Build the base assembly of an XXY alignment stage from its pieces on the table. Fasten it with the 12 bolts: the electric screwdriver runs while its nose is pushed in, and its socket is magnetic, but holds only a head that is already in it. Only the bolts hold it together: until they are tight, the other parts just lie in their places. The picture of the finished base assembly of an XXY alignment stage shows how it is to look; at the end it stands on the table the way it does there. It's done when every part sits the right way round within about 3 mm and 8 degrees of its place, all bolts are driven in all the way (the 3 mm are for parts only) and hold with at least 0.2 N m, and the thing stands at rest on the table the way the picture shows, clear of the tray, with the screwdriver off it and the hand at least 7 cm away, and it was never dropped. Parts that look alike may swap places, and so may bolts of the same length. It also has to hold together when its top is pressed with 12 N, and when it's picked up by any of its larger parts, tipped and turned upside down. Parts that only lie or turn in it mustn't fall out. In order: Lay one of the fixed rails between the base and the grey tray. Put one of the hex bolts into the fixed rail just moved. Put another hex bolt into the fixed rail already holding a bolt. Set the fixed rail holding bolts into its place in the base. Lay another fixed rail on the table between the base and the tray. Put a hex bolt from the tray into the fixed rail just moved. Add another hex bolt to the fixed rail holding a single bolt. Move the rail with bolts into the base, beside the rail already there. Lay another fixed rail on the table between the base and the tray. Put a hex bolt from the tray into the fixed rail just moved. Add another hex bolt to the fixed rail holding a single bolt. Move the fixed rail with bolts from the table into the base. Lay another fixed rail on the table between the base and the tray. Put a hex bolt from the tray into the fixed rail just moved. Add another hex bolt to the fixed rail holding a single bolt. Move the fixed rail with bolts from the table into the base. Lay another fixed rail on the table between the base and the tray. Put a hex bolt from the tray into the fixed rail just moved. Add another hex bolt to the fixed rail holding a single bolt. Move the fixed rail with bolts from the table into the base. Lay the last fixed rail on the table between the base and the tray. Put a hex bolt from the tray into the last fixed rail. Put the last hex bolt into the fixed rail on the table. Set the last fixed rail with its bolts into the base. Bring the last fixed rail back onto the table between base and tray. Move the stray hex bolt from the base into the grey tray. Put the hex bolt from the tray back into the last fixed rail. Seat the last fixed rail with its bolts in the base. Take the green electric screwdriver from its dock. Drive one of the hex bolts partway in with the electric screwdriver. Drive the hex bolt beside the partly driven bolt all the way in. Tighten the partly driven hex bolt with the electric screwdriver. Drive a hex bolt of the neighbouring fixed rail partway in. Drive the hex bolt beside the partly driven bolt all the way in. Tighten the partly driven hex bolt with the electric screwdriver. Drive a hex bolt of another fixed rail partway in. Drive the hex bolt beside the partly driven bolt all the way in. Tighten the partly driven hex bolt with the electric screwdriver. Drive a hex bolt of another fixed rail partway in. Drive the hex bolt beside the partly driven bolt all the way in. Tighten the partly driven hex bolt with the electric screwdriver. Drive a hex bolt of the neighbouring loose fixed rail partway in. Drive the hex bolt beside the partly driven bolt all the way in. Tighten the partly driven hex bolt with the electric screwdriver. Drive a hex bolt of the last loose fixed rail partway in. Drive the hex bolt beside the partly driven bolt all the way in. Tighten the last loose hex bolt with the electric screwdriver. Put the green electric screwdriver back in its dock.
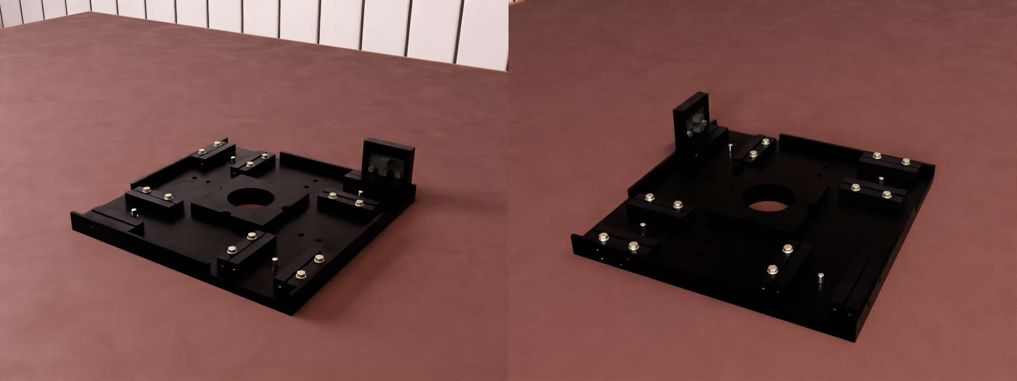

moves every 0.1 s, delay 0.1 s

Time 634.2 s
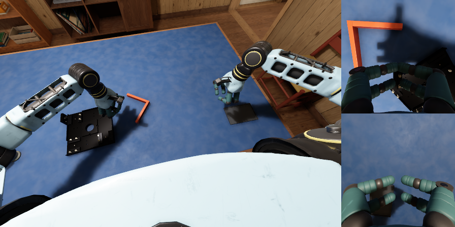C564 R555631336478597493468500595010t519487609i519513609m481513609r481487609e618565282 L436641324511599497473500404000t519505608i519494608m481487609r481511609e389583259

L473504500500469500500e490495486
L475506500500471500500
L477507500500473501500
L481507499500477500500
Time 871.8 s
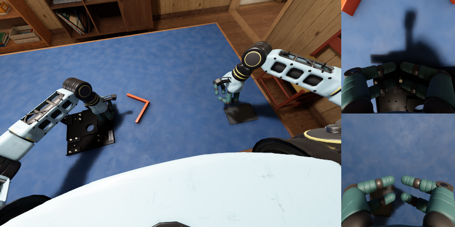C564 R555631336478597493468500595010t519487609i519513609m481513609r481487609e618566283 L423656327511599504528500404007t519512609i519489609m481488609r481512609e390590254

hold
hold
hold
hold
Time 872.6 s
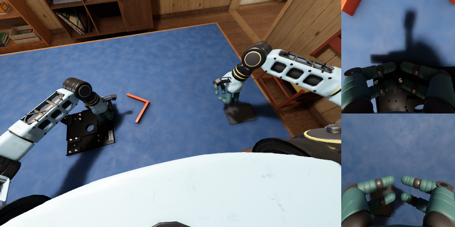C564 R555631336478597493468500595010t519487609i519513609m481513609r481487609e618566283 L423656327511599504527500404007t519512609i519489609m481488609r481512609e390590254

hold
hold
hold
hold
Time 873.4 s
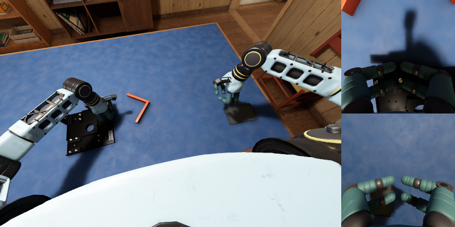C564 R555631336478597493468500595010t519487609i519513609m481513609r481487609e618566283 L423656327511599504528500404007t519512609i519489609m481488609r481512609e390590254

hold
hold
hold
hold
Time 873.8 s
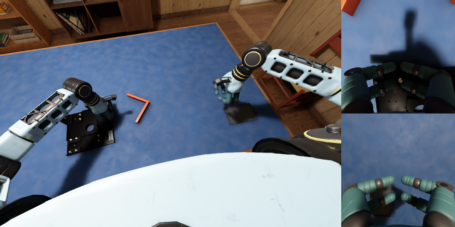C564 R555631336478597493468500595010t519487609i519513609m481513609r481487609e618566283 L423656327511599504528500404007t519512609i519489609m481488609r481512609e390590254

Lt500495499i500505500
Lm500500501r500500501
Lt500495500m500500501r500500501
Lt500499500i500501500m500501500r500499500
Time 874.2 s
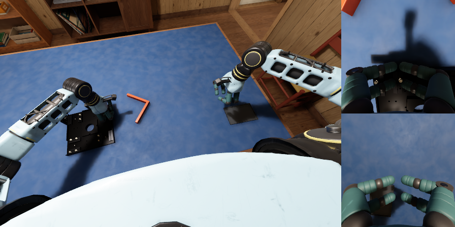C564 R555631336478597493468500595010t519487609i519513609m481513609r481487609e618566283 L423656327511599504528500404000t519508609i519492609m481488609r481512609e390590254

Lt500500499i500501499m500503498r500496498
Lt500498498i500504498m500506497r500494497
Li500504497r500494497
Lm500506497
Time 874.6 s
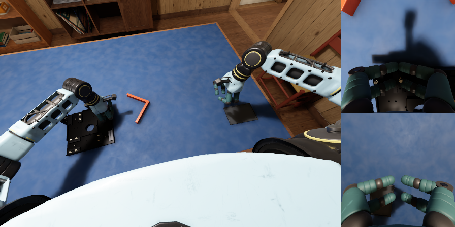C564 R555631336478597493468500595010t519487609i519513609m481513609r481487609e618566283 L423656327511599504528500404000t519506608i519494608m481488609r481512609e390590254

Lt500498499i500503498m500507496r500493496
Li500503498
Lt500497498i500504497m500508495r500492495
Li500504497m500509495r500491495
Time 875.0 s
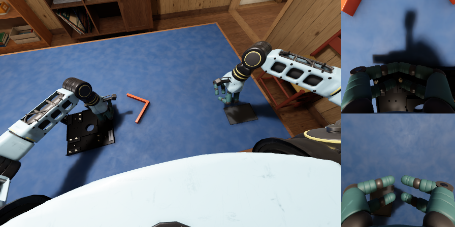C564 R555631336478597493468500595010t519487609i519513609m481513609r481487609e618566283 L423656327511599504528501404000t519505608i519496607m481489609r481511609e390590254

Li500505497m500509495r500491495
Lt500497498
hold
Li500504497
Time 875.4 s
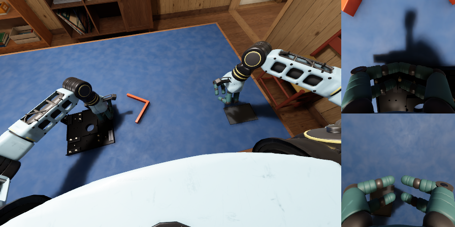C564 R555631336478597493468500595010t519487609i519513609m481513609r481487609e618566283 L423655327511599504528501404000t519505608i519497607m481489609r481510608e390590254

Lm500509494
hold
hold
Lm500509495
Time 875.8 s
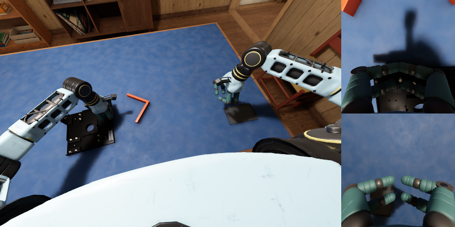C564 R555631336478597493468500595010t519487609i519513609m481513609r481487609e618566283 L423655327511599504528501404000t519505608i519496607m481489608r481510608e390590254

hold
hold
hold
hold
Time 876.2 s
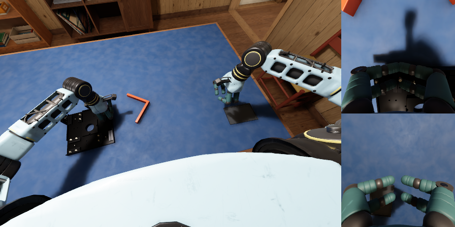C564 R555631336478597493468500595010t519487609i519513609m481513609r481487609e618566283 L423655327511599504528501404000t519505608i519497607m481490609r481510608e390590254

hold
Lt500496497i500505497
Lm500504498r500493497
Lm500502500
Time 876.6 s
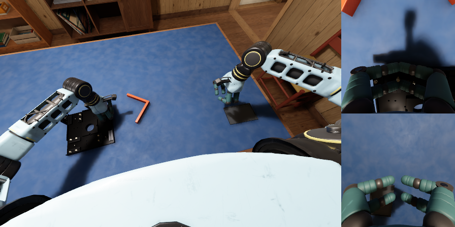C564 R555631336478597493468500595010t519487609i519513609m481513609r481487609e618566283 L423656327511599503528500404000t519505608i519496607m481496604r481507606e390590254

hold
Lm500502500
hold
Li500506496
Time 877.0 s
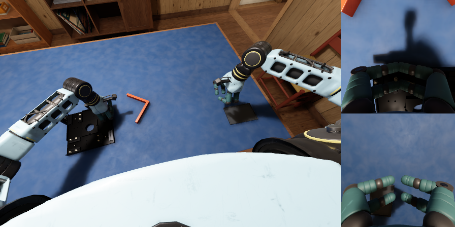C564 R555631336478597493468500595010t519487609i519513609m481513609r481487609e618566283 L423656327511599504528500404000t519505608i519496607m481496605r481507607e390590254

Lt500496498
Lm500502500
hold
Lr500494497
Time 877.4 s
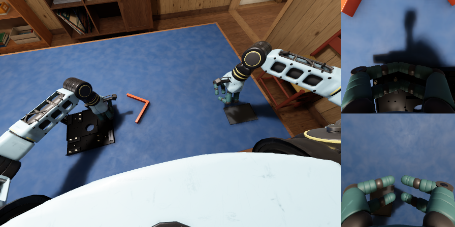C564 R555631336478597493468500595010t519487609i519513609m481513609r481487609e618566283 L423656327511599504528500404000t519505608i519496608m481496604r481507607e390590254

Lt500495497
Li500507495
Lm500503500
Lt500495496
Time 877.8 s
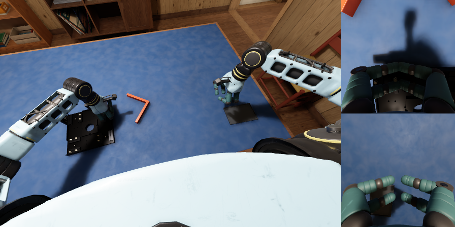C564 R555631336478597493468500595010t519487609i519513609m481513609r481487609e618566283 L423656327511599504528500404000t519505609i519496608m481496605r481507607e390590254

Lr500493497
Lr500493496
Lm500503499
hold
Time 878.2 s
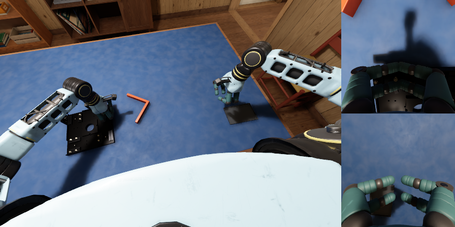C564 R555631336478597493468500595010t519487609i519513609m481513609r481487609e618566283 L423655327511599504528500404000t519505609i519496608m481497605r481507607e390590254

hold
hold
hold
hold
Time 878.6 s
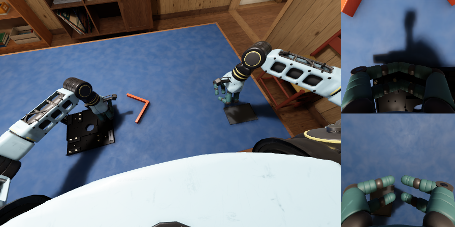C564 R555631337478597493468500595010t519487609i519513609m481513609r481487609e618566283 L423656327511599503528500404000t519504609i519496607m481497605r481506607e390590255

hold
hold
hold
hold
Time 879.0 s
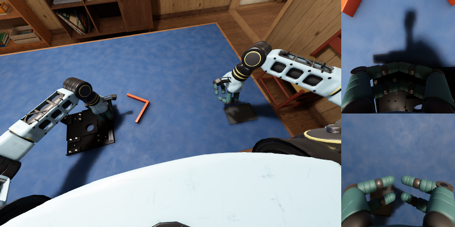C564 R555631337478597493468500595010t519487609i519513609m481513609r481487609e618566283 L423656327511599503528500404000t519505609i519496608m481497605r481507607e390590255

hold
hold
hold
hold
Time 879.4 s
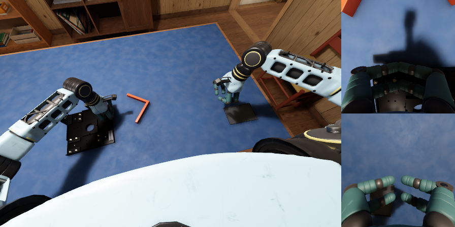C564 R555631336478597493468500595010t519487609i519513609m481513609r481487609e618566283 L423656327511599504528500404000t519505609i519496608m481497605r481507607e390590254

hold
hold
hold
hold
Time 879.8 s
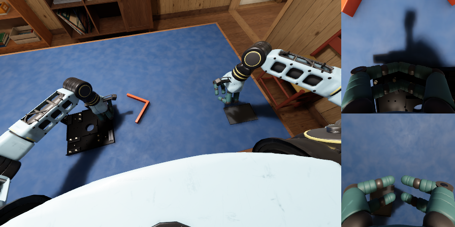C564 R555631336478597493468500595010t519487609i519513609m481513609r481487609e618566283 L423656327511599504528500404000t519504609i519496608m481497605r481506607e390590254

hold
hold
hold
hold
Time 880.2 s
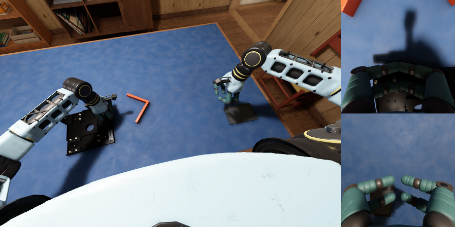C564 R555631336478597493468500595010t519487609i519513609m481513609r481487609e618566283 L423656327511599503528500404000t519504609i519496608m481497605r481506607e390590254

hold
hold
hold
hold
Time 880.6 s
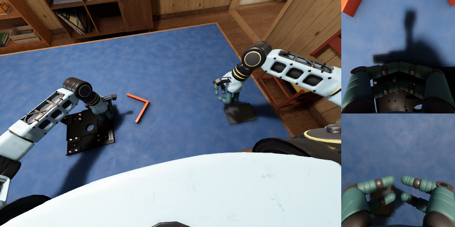C564 R555631336478597493468500595010t519487609i519513609m481513609r481487609e618566283 L423655327511599504528500404000t519505609i519496608m481496605r481507607e390590254

hold
hold
hold
hold
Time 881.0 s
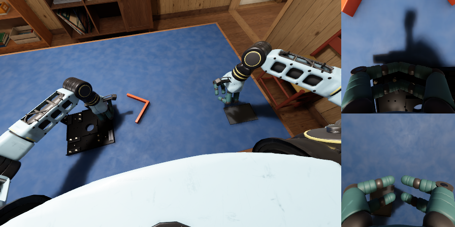C564 R555631336478597493468500595010t519487609i519513609m481513609r481487609e618566283 L423656327511599504528500404000t519505609i519496608m481497605r481506607e390590254

hold
hold
hold
hold
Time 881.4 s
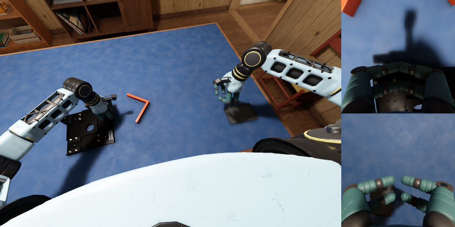C564 R555631336478597493468500595010t519487609i519513609m481513609r481487609e618566283 L423656327511599503528500404000t519505609i519496607m481497605r481506607e390590254

hold
hold
hold
hold
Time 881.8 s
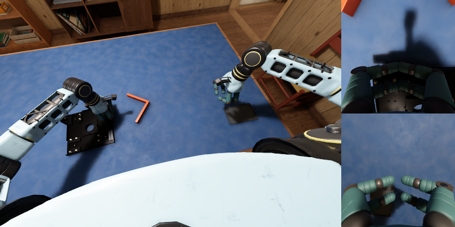C564 R555631336478597493468500595010t519487609i519513609m481513609r481487609e618566283 L423656327511599503528500404000t519504609i519496608m481497605r481506607e390590254

hold
L499500500
L498499500
L498497500
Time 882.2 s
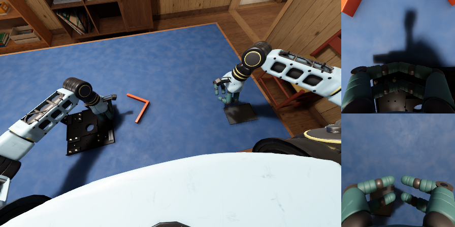C564 R555631336478597493468500595010t519487609i519513609m481513609r481487609e618566283 L423655327511599503528500404000t519504609i519496608m481497605r481506607e390590254

L498495500
L498492500
L497488500t500499498i500502497m500499500r500497497
L495484499t500509500i500491500m500489502r500507500
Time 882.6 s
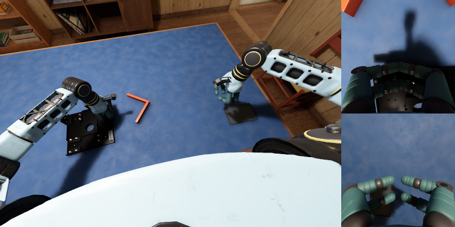C564 R555631336478597493468500595010t519487609i519513609m481513609r481487609e618566283 L423654327511599504528500404000t519504608i519496608m481497606r481506608e390589254

L495482498t500516500i500482501m500482503r500516501
L494481497i500482502m500482503r500517502
L495483497t500511501
L496487498
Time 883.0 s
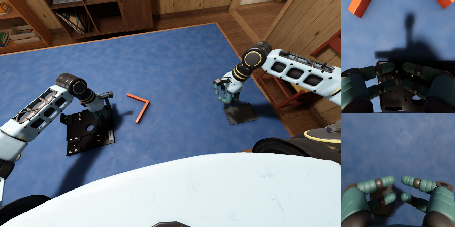C564 R555631336478597493468500595010t519487609i519513609m481513609r481487609e618565282 L422649327511599504528501404022t519519609i519481609m481481609r481519609e388587253

L498492499r500502500
L499495499
Lt500501500
hold
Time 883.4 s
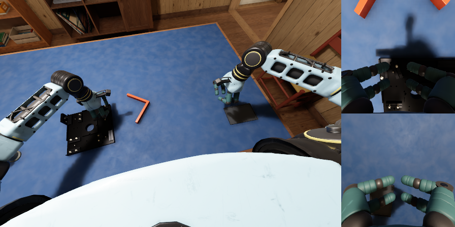C564 R555631336478597493468500595010t519487609i519513609m481513609r481487609e618566282 L421646327511599504528500404029t519522609i519477609m481477609r481523609e387586253

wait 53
Lt500497500i500503500m500503500r500497500
L500499499501499498500t500498499i500503499m500503499r500497499
L499498499502498495500t500496498i500506497m500507497r500494497
L499497499503496490500t500494496i500509495m500509495r500491495
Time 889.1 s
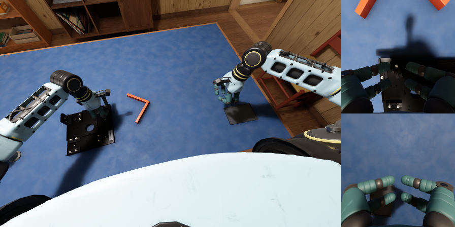C564 R555631336478597493468500595010t519487609i519513609m481513609r481487609e618566282 L421646327513599504528501404025t519521608i519480608m481480608r481520608e387586252

L498496499505495485500m500508496r500492496
L498495499507493480500t500495499i500506498m500506498r500494498
L498494500509492477500t500501502i500496504m500496504r500504504e489496476
L498494501510491475500m500495504r500505504
